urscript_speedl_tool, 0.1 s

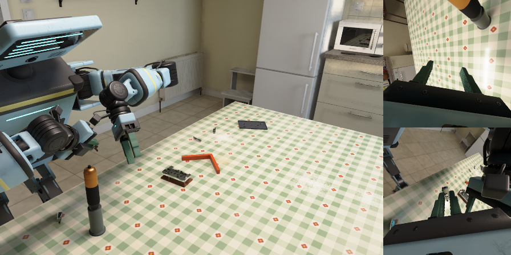R -291 444 836, 21 55 81, 74 -63 24, 13. L -161 469 810, 36 74 -57, -39 68 63, 66. Base. Camera 1429, 1 41 91, 100 -3 0

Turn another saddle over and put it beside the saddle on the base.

speedl(in_tool([0.015, 0.029, -0.054, -0.08, 0.24, 0.65]), a=5) # right
rq_move(234) # right
speedl(in_tool([0.040, -0.020, -0.025, 0.03, 0.11, 0.70]), a=5) # left
rq_move(103) # left
set_base([0.000, 0.000, 0.00])
